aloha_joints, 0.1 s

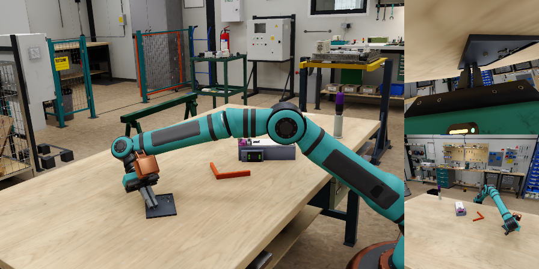R joints -19 47 58 38 111 -130, 860 409 778, -69 39 -62, -49 -87 0, 6. Base. Camera 182 1325 1361, 45 -84 -30, -89 -45 -5
[-0.330, 0.813, 1.011, 0.659, 1.934, -2.263, 0.05, 0.000, 0.000, 0.000]

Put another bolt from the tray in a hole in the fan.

[-0.329, 0.800, 1.008, 0.649, 1.936, -2.245, 0.00, 0.000, 0.000, 0.000]
